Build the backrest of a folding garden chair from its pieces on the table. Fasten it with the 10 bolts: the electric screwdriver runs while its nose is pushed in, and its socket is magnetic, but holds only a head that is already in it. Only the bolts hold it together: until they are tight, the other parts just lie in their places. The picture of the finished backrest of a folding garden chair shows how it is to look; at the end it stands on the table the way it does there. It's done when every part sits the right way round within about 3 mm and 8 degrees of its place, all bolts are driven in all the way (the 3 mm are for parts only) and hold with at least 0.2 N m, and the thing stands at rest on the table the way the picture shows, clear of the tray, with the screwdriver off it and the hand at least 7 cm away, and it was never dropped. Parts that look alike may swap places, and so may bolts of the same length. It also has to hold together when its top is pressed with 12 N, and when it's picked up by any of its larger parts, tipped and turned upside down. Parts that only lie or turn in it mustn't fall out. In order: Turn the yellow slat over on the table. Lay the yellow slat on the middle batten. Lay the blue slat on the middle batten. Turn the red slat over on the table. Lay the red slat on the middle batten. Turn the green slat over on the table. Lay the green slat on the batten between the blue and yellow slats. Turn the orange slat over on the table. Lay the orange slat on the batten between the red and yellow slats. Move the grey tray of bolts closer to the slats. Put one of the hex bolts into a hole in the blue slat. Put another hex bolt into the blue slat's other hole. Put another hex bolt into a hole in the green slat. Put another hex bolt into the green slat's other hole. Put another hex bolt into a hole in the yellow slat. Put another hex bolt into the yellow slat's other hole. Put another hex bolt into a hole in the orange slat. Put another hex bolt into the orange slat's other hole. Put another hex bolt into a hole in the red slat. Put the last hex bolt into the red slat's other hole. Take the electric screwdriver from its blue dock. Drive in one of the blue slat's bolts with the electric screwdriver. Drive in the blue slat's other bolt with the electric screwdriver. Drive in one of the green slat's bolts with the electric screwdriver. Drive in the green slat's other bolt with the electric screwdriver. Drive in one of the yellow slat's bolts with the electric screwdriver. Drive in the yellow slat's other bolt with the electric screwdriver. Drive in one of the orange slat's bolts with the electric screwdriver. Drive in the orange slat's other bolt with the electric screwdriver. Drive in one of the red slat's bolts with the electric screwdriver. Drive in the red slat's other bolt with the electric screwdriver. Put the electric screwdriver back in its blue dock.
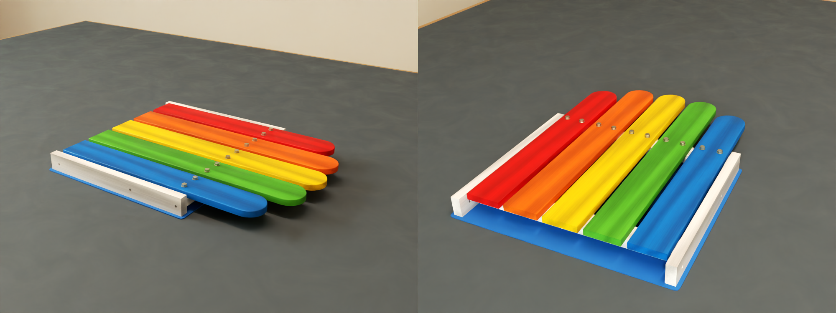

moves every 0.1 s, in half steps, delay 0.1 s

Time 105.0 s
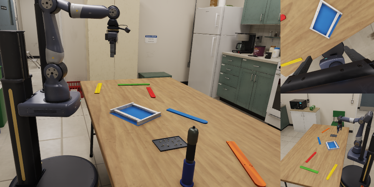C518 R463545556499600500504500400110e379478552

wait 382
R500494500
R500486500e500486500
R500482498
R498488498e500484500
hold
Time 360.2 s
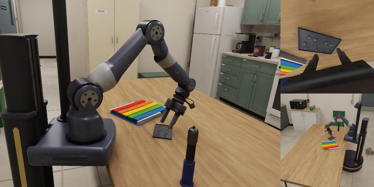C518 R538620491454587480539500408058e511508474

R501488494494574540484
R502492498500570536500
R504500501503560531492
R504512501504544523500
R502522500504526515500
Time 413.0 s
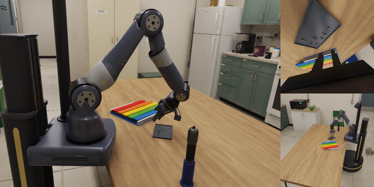C518 R526617499458577549424500435027e508499460

R510518449524530518500
R505526466515518510500
R501532484507508505500
R499530496
R498522500
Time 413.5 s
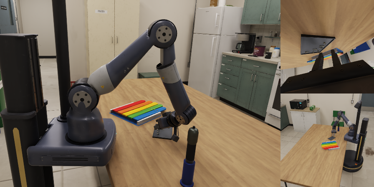C518 R528624489461561569413499451027e520508446

R498514498
hold
hold
hold
hold
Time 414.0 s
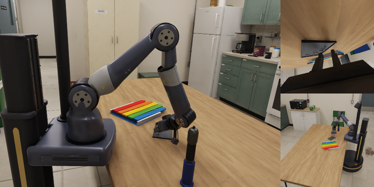C518 R528626489461562568413499451027e522511446

hold
hold
hold
hold
hold
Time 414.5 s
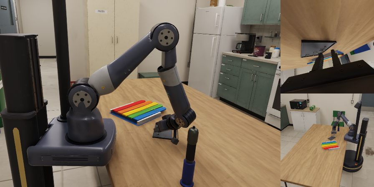C518 R528626489461562568413499451027e522511446

R498502500500502500493
R500506500500504500500
R500508498502506500489
R499508496
R498508498500504498500
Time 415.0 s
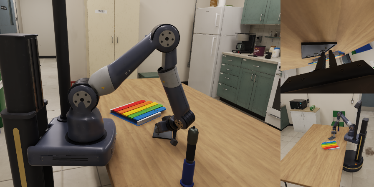C518 R528628489463561570411499454013e522512445

R500510500
R498510498
R498510498
R498508500500500500503
R500508500
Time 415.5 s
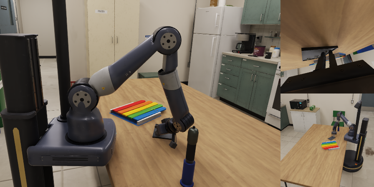C518 R528631488464561570411499455013e524514445

R498498500
R498498500498500500496
hold
R500500498500500500500
hold
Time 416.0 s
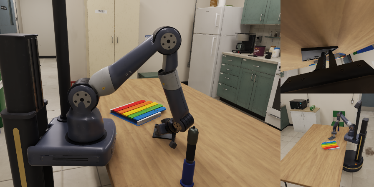C518 R528631489464562570411499455012e524514445

hold
R498500500500500500488
hold
hold
hold
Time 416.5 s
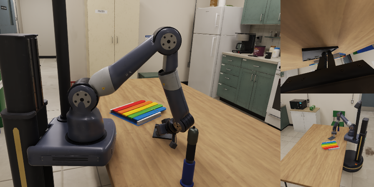C518 R528631488464561570411499455006e524514445

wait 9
R498496500
R498490500
R498480500
R498468500
R495460507496496497500
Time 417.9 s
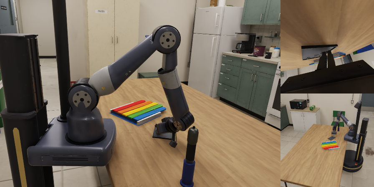C518 R528629489464562570411499455006e523512445

R493460519489488494500
R488468539481476489500
R483478556473466482500
R481486572468458473500
R481490582467454466500
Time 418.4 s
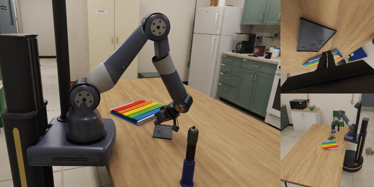C518 R526620496459574554420499441006e512502455

R484492589468450461500
R486494589472450459500
R488492591477450456500
R487490593481448453500
R490488592485450451500
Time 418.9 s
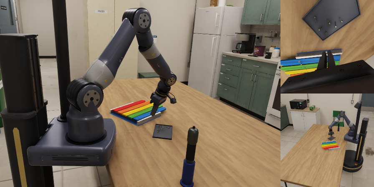C518 R522618521476596512455500411006e495497478

R492488592491450452500
R493486596496448451500
R491484596500450449500
R490486592503454452500
R492494580506460460500
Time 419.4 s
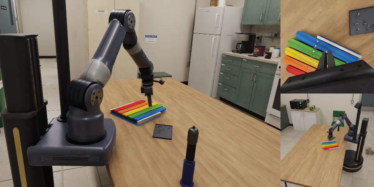C518 R520615547520598503503502400006e479498492

R492506562507468471500
R494518540507478481500
R497524520504488490500
R501526504
R502522498
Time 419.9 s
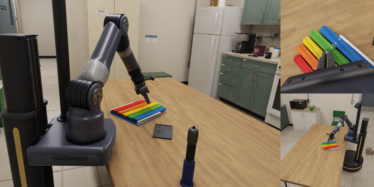C518 R518618562541590515530502404006e473503500

R500514498
R498508498
hold
hold
hold
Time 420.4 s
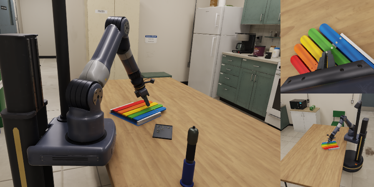C518 R518622562541590515530502405006e474505502

R500498498
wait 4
R500498498500500498500
R500504498
R500510498
R500510498
R500508498
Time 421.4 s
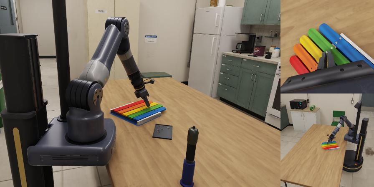C518 R518623562542590515530502405006e474505502

R500506498
R500504498
R500504498
R500504498
hold
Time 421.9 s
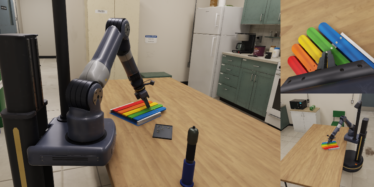C518 R519624562542589515530502405006e474506503

hold
hold
hold
hold
hold
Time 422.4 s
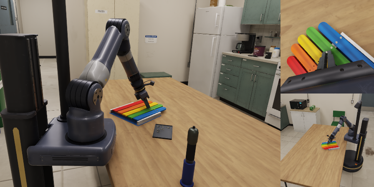C518 R519625562542590515530502405006e475507503

hold
hold
hold
hold
hold
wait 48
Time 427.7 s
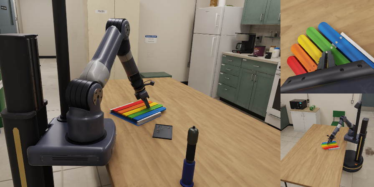C518 R519625562542590515530502405006e475507503

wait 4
R500500498
R500502498
hold
R500500498502500500515
R500500498502500500504
R500500498500500500500
R498494498
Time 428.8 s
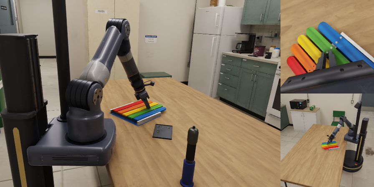C518 R519625562542589516530503405012e475507503

R498486498
R499476496500498502500
R501468492497496506503
R508468477494488515500
R512474459487476528503
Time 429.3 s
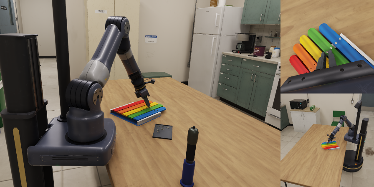C518 R519621561540590515531502405013e475504501

R515486446480468537500
R516498436475462543500
R519502428471456546504
R523502417460450550500
R527502405450444551503
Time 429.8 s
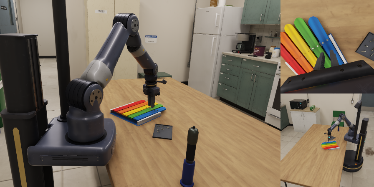C518 R523618546502600503559501419020e486502493

R533502396442442548500
R537500392437442541503
R540500397437444531500
R539502407440450523500
R531512430451462515500
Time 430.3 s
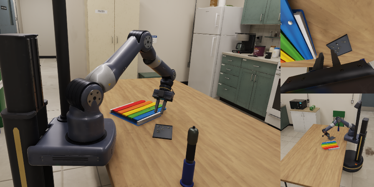C518 R532618520476581446592500460026e501521499

R522524451465472507500
R512530474480484501500
R504532490492494499505
R501524496
R500514498
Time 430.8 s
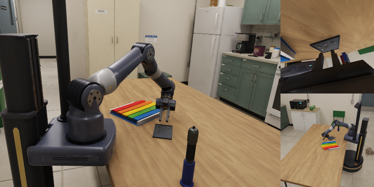C518 R537625509484561423598500480026e504534505

R500506500500498500497
hold
hold
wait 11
R498500498500500500492
R498504498
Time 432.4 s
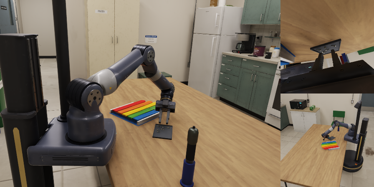C518 R537627509485561422598500481028e505535505

R498506498500498500484
R498508498500496500500
R496508497
R496508499
R498508500
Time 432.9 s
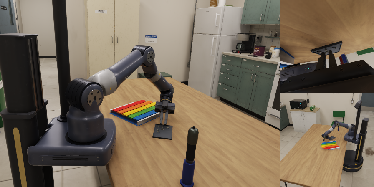C518 R537629509486561422599500483012e505536506

R498508498
R498508498
R500508498
R498498498
R498498498
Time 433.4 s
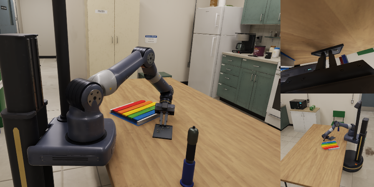C518 R537631509486561422599500483012e505538506

hold
hold
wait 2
R498500498500500500488
hold
R498500498502498498500
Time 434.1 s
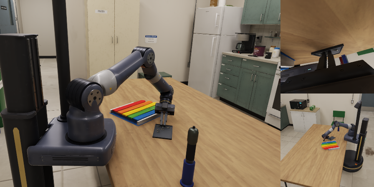C518 R537631509486561422599500483007e505538506

hold
R500500500500500500500
hold
hold
R498500498
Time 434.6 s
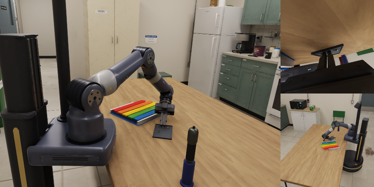C518 R537631509487561422599500483006e505538506

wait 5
R498498498
R498492498
R498482498
R498468500
R495460505504504499500
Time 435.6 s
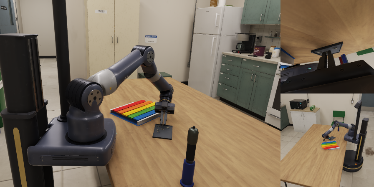C518 R537628509487561422599500483006e504536506

R487460520514512498500
R478464539527522494500
R466474561540534488500
R457482580552544480500
R453488594559552473500
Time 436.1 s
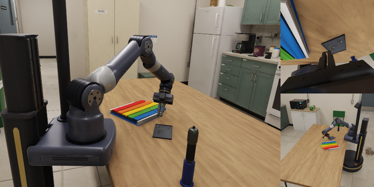C518 R531620520479579443593499464006e501524502

R454488602560554467500
R459486605559556459500
R464486602554556454500
R466484598547554449500
R470484590541552448500
